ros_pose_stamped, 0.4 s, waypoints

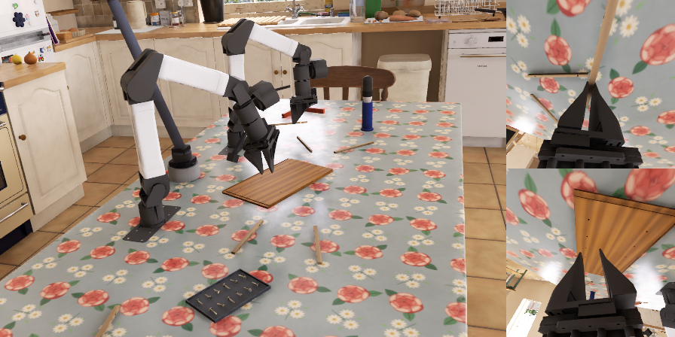R 313 -91 845, 26 28 -92, -97 9 -25, 30. L 246 421 824, 11 -16 -98, -23 96 -18, 8. Camera 767 -1321 1389, -34 86 -38, 94 34 -7
right_pose: {position: {x: 0.3126, y: -0.0911, z: 0.8446}, orientation: {x: -0.676, y: 0.711, z: 0.010, w: 0.194}}
right_gripper: {position: 0.0298}
left_pose: {position: {x: 0.2458, y: 0.4208, z: 0.8242}, orientation: {x: -0.119, y: 0.988, z: -0.088, w: 0.043}}
left_gripper: {position: 0.0085}

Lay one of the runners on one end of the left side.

right_pose: {position: {x: 0.3141, y: -0.0694, z: 0.8439}, orientation: {x: -0.755, y: 0.612, z: -0.021, w: 0.235}}
left_pose: {position: {x: 0.2735, y: 0.3556, z: 0.8340}, orientation: {x: -0.036, y: 0.986, z: -0.152, w: 0.053}}
left_gripper: {position: 0.0058}
